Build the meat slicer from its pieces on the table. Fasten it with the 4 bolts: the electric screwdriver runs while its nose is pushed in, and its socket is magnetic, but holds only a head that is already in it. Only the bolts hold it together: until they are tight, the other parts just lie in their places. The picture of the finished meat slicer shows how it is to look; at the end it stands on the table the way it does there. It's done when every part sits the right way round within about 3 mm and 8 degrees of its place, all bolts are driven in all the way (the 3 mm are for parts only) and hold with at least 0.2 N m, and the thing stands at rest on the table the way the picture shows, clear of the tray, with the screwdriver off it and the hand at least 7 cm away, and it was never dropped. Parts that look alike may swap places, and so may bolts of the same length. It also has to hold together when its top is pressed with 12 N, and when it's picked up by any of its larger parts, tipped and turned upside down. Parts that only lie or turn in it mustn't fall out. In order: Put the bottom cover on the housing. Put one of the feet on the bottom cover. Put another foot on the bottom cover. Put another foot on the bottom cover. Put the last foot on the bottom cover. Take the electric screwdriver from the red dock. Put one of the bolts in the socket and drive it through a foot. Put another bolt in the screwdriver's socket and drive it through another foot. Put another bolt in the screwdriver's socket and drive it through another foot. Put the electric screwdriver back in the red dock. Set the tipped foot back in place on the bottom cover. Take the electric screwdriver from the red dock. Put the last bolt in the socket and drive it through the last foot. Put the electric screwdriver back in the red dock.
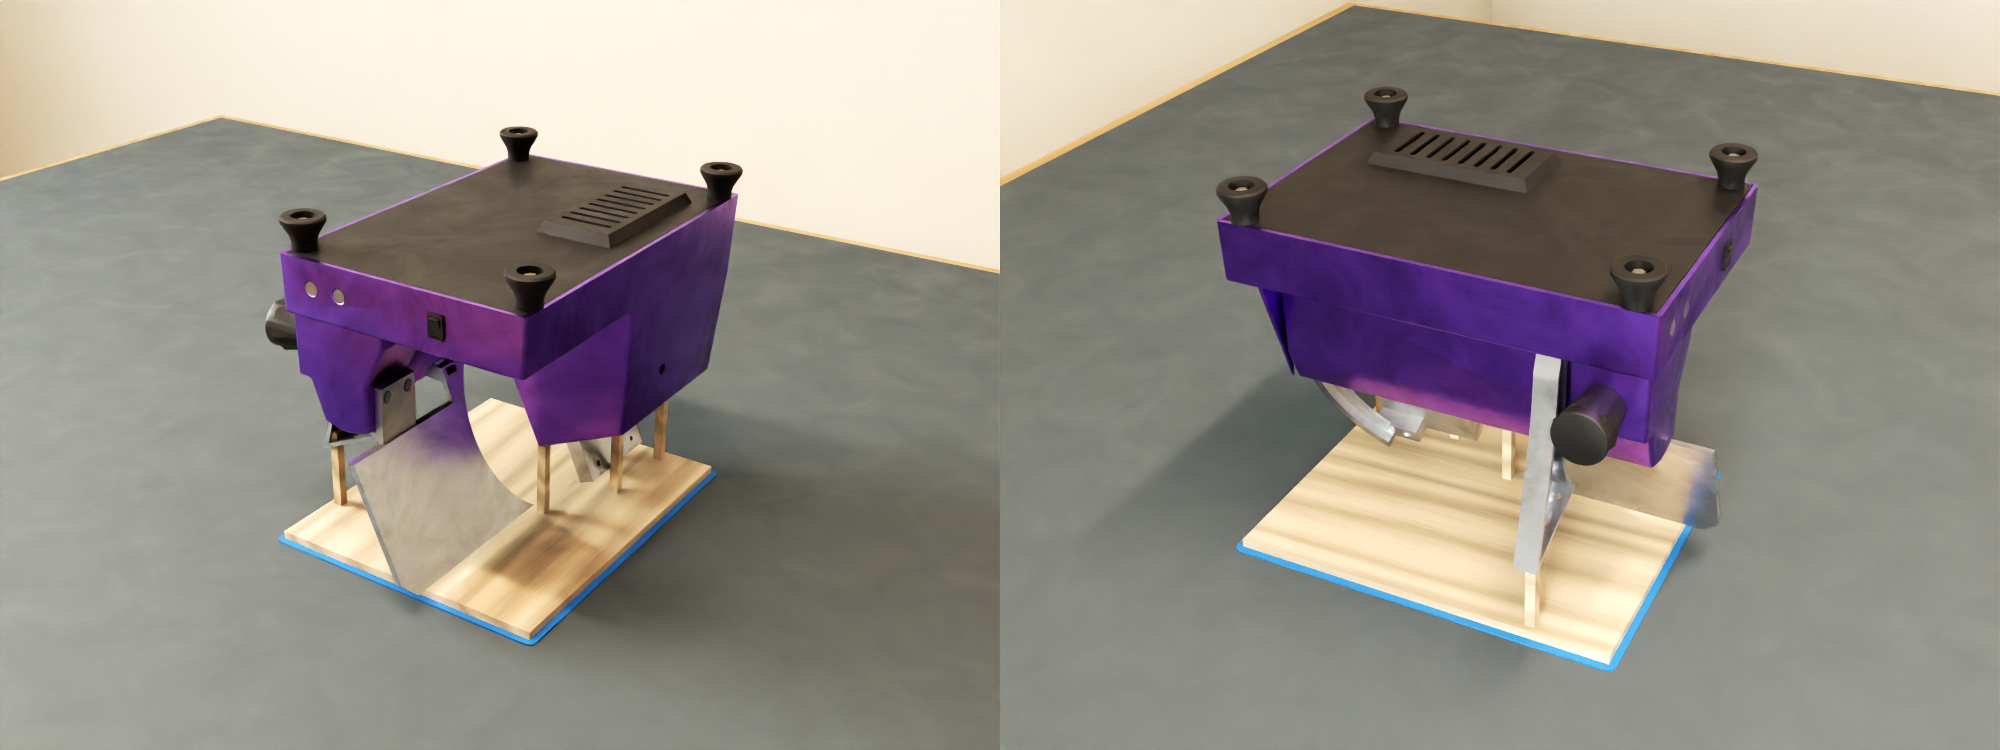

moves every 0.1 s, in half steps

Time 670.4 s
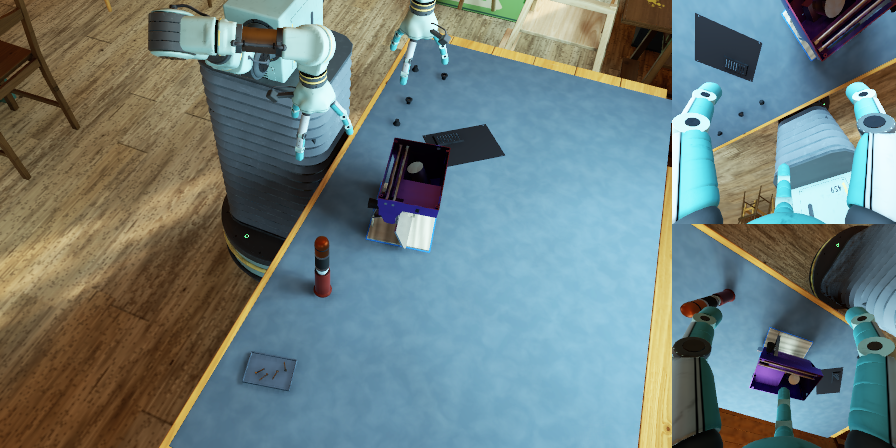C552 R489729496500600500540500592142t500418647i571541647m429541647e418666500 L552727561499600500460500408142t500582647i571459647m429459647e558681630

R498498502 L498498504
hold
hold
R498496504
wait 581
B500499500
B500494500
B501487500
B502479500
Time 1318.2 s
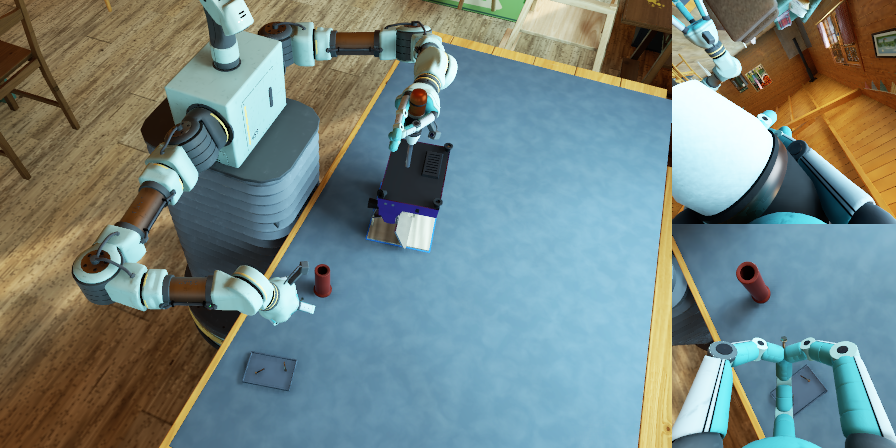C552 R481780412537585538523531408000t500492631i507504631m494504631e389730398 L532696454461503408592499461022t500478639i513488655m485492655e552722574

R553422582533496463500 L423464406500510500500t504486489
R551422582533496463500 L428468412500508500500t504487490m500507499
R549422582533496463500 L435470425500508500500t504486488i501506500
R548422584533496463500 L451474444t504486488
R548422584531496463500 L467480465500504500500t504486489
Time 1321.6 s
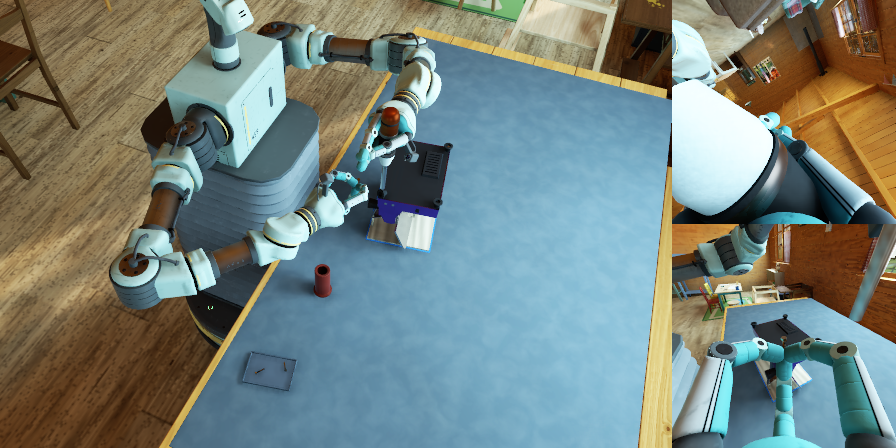C552 R514737461569512572558550436000t500492631i507504631m494504631e408726394 L516689434454502411589499454017t500480640i509490653m486493655e545715552

Lt504486488i501507498
Lt504486488i503506499
Lt504486489i505504501
Lt504487490i507503502m504510498
Lt504487489m505511497
Lt504486488m505511497
Lt504486489i504504501m502509498
Lt504487490
Lt504487490m499508499
Lt504486488i502505501m499508499
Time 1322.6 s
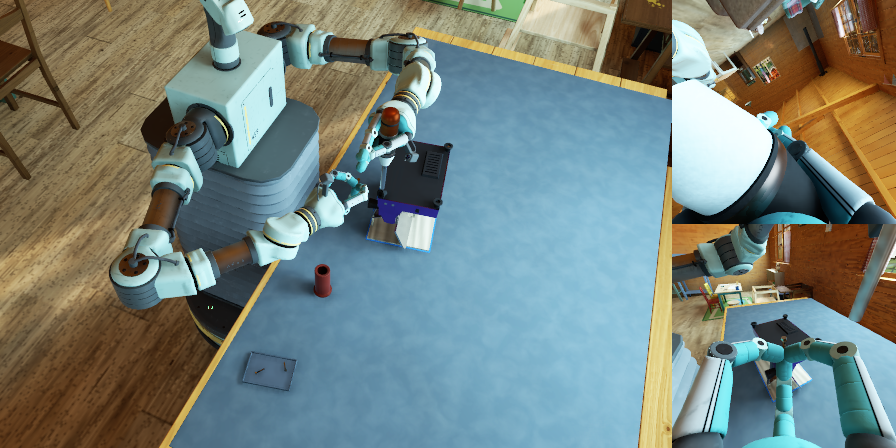C552 R514737461569512572558550436000t500492631i507504631m494504631e408726394 L516689434454502411589499454018t500480640i511489654m486492655e545715552

Lt504485488i503504501m499508499
Lt504486489i502505501
Lt504486489i501506500m498508499
Lt504486488i501506500
Lt504486488
Lt504486489
Lt504487490
Lt504487489
R502496500 Lt504486488i499507499
R510496495 Lt504486488i499508499m499507499
R521494482 Lt504487490
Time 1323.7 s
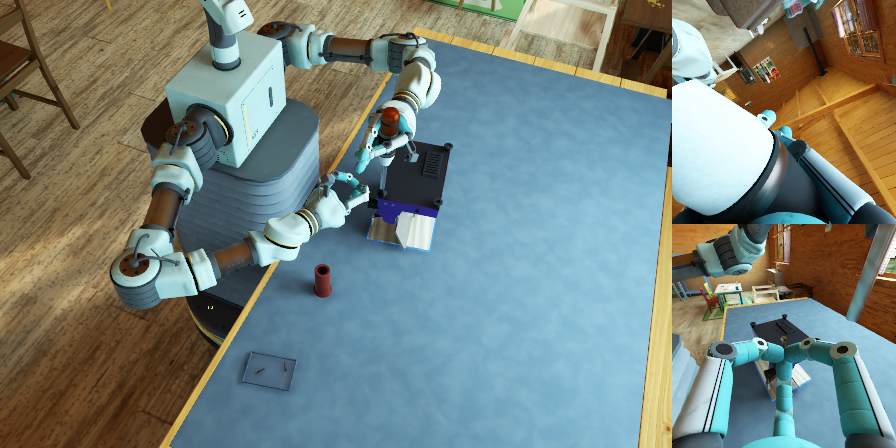C552 R515737461569512572558550436000t500492631i507504631m494504631e408726394 L516689434454502411589499454023t500477637i513487655m485492655e545715552

R534492471 Lt504487490
R543490460 Lt504487490
R548490456 Lt504485488
R543492460 Lt504486488
R534494471 Lt504486488i499508499
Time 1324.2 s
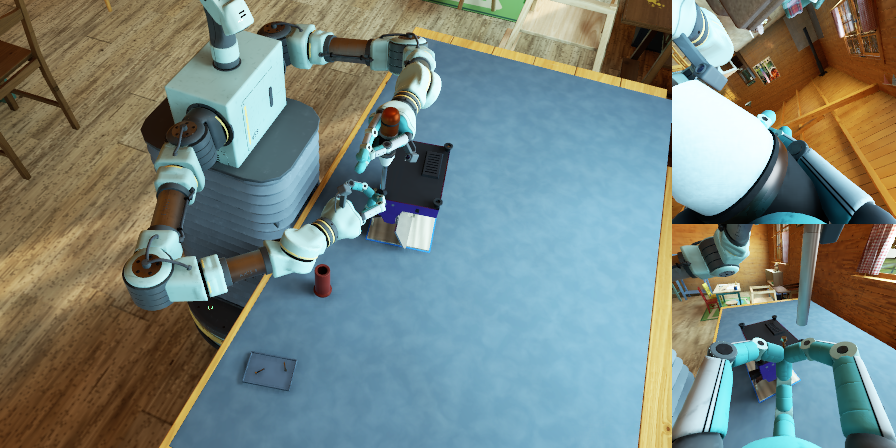C552 R524735452569512572558550436000t500492631i507504631m494504631e414727394 L517689434454502411589499454022t500479639i513487655m485492655e545715552

R521496484 Lt504486489
Lt504487489
Lt504487490
Lt504486489m499507500
Lt504487490
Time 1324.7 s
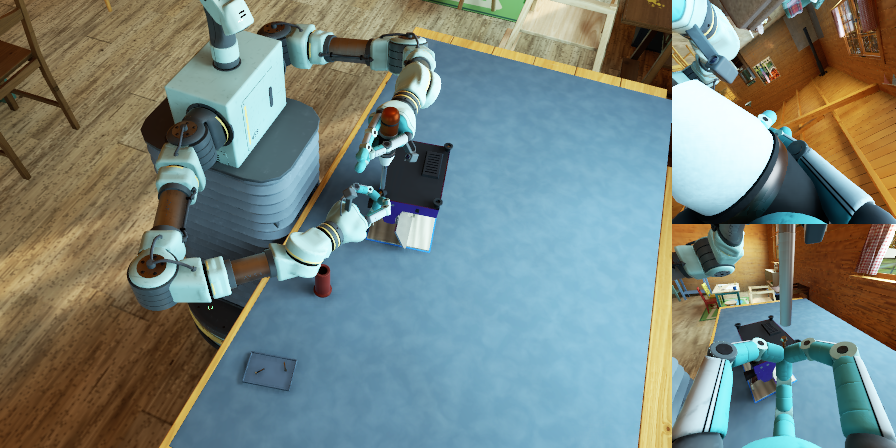C552 R526735451569512572558550436000t500492631i507504631m494504631e416727394 L516689434454502411589499454022t500480640i513488655m483491656e545715552

Lt504486488
Lt504485488m500508499
Lt504486488
Lt504486489m502509498
Lt504486489m503509498
Lt504486489m504510498
Lt504485488m504510498
Lt504485488m504511497
Lt504485488
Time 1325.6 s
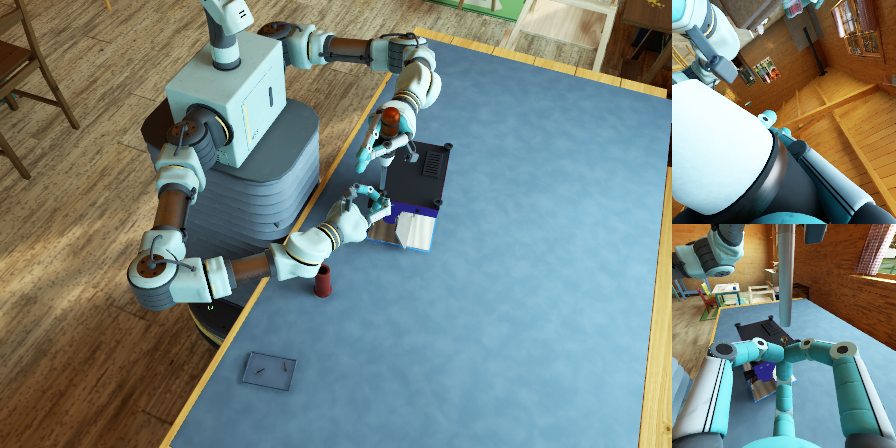C552 R526735451569512572558550436000t500492631i507504631m494504631e416727394 L516689434454502411589499454022t500480640i513488655m482490656e545715552

Lt504485488m502510498
Lt504485488m504510497
Lt504485488m502509497
Lt504485488m504510497
Lt504485488m501509497
Lt504485488m503510496
Lt504485488m500509497
Lt504486488m499508496
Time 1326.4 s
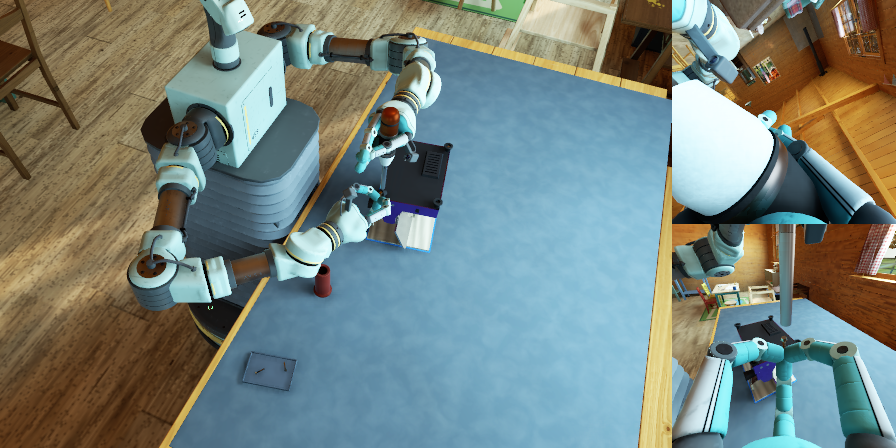C552 R526735450569512572558550436000t500492631i507504631m494504631e416727394 L516689434454502411589499454018t500480640i513488655m488494653e545715552

Lt504486488m496506499
Lt504486489m494505500
Lt504488490m491503502
Lt504487489m492503502
Lt504486489m497505500
Lt504487490m495503501
Lt504487490m496504501
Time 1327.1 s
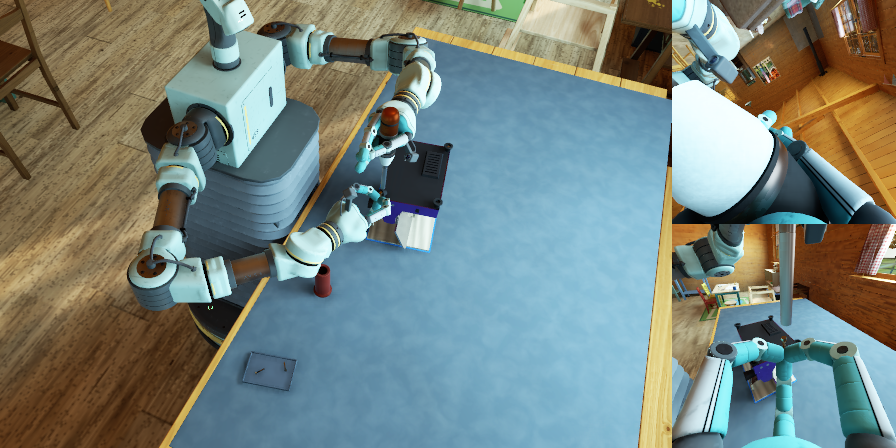C552 R526735450569512572558550436000t500492631i507504631m494504631e416727394 L516689434454502411589499454021t500480640i513488655m483492655e545715552

Lt504486488
Lt504486488i500508500m498505500
Lt504486488m500506499
Lt504487490m501506499
Lt504487490
Lt504487490m500506500
Lt504486488i497510498m501506500
Lt504485488m503508499
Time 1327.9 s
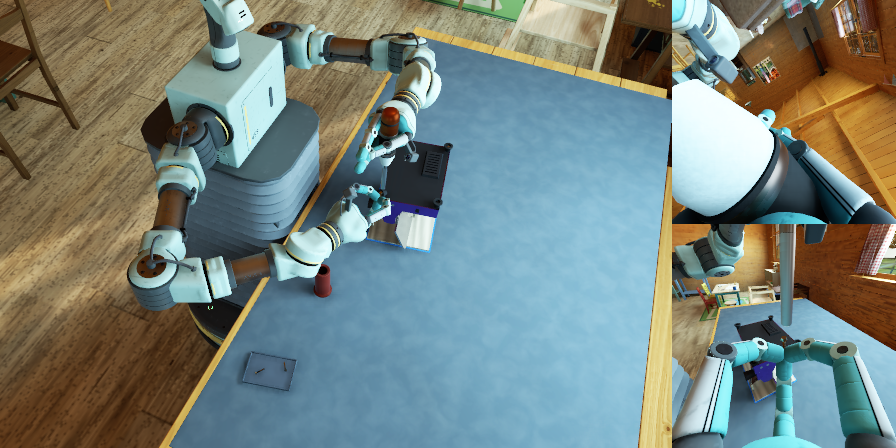C552 R526735451569512572558550436000t500492631i507504631m494504631e416727394 L516689434454502411589499454024t500479639i513487656m483490656e545715552

Lt504486488
Lt504486489
Lt504486489m503509498
Lt504487490
Lt504485488i501508499
Lt504485488
Lt504485488m501509498
Lt504485488i501507500
Lt504486488
Lt504486488
Lt504486489i500507499
Lt504487490i500507499
Lt504486489i500507499
Lt504486489i499507499
Lt504486488
Lt504485488m499508499
Lt504486489
Lt504487489i499507499
Lt504486488
Lt504486489m498508499
Lt504487490
Lt504487490
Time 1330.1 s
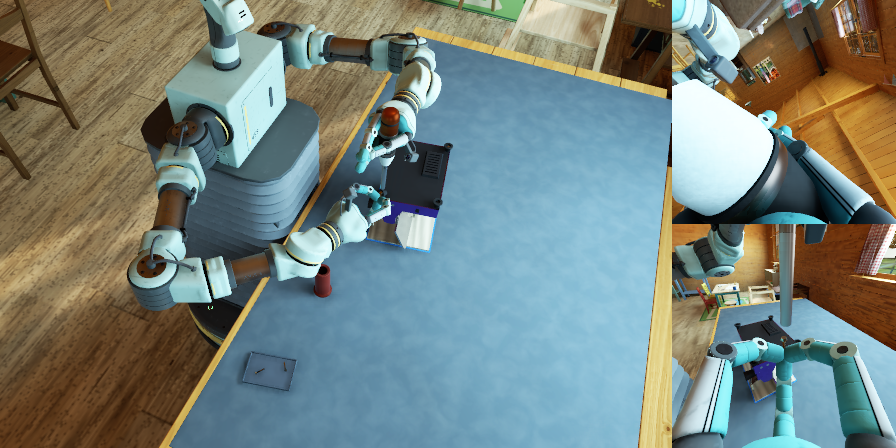C552 R526735450569512572558550436000t500492631i507504631m494504631e416727394 L516689434454502411589499454022t500479639i512488655m484492656e545715552

Lt504486488m499508499
Lt504485488m498507500
Lt504486489
Lt504487490
Lt504486488
Lt504485488i500507500
Lt504486489
Lt504487490
Lt504486488
Lt504485488i495510498
Lt504486488i495511497m502509498
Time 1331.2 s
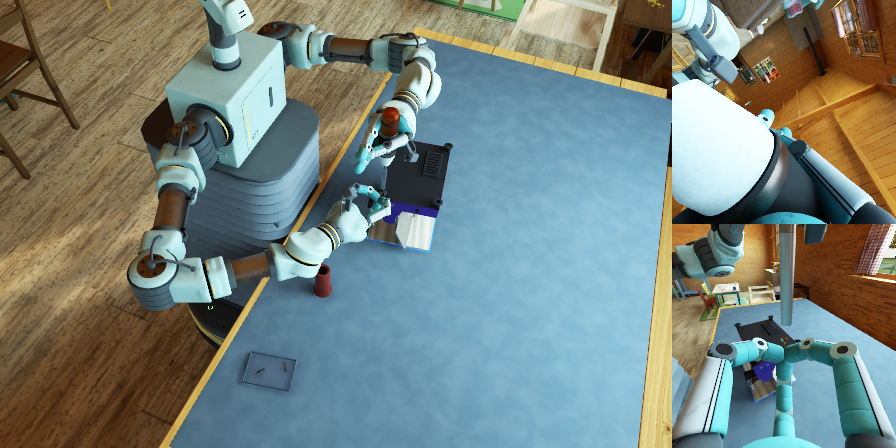C552 R526735450569512572558550436000t500492631i507504631m494504631e416727394 L516689434454502411589499454024t500479639i514486656m483491656e545715552

Lt504487489
Lt504486489i499508498m503509498
Lt504488490
Lt504487489
Lt504486489i502506500
Lt504488490
Lt504487489
Lt504486489i502507500
Lt504487490
Lt504487489i500508500
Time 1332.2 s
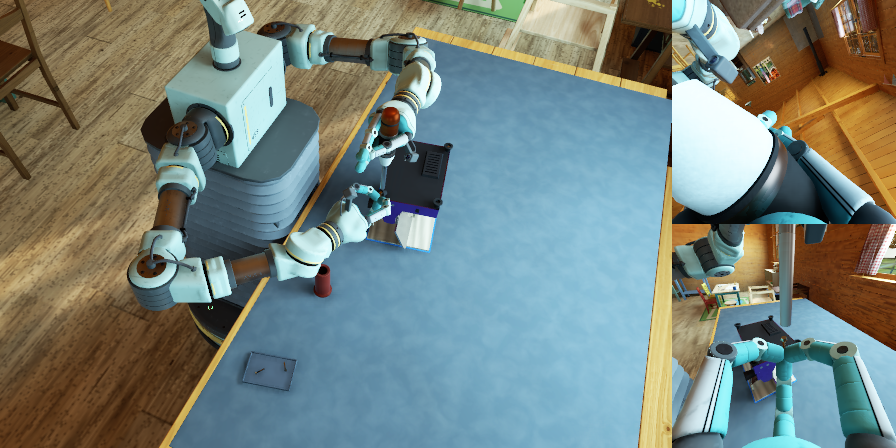C552 R526735451569512572558550436000t500492631i507504631m494504631e416727394 L516689434454502411589499454020t500480640i512488655m485492655e545715552

Lt504486488i501508500m500508499
Lt504485488
Lt504487489i502507500
Lt504487490
Lt504487489m502509498
Lt504486489
Lt504486489i497510499
Lt504487489
R498492502 Lt504485488i497510498
R500484502 Lt504486488m500507499
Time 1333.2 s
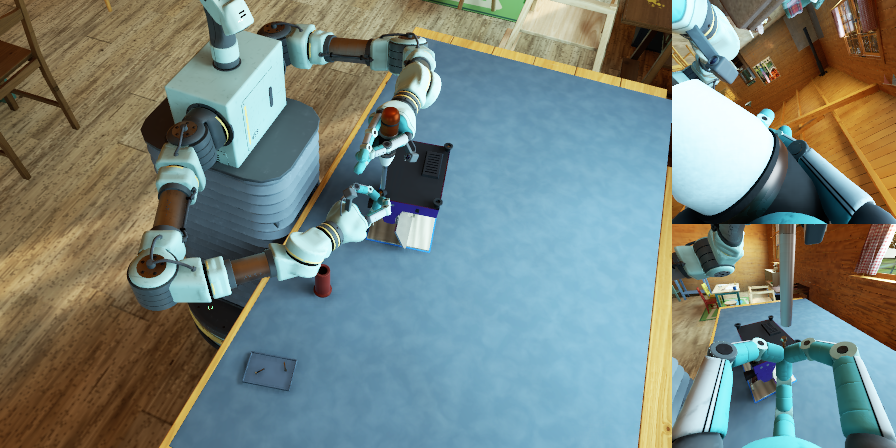C552 R526735450569512572558550436000t500492631i507504631m494504631e416727394 L516689434454502411589499454023t500478639i515486656m486493655e545715552

R500478500e504486502 Lt504486489i498509498
R500478502 Lt504487489i497510498m499507499
R500480502 Lt504486489i498509498
R500482504 Lt504486489i498509498
R499486506 Lt504486489
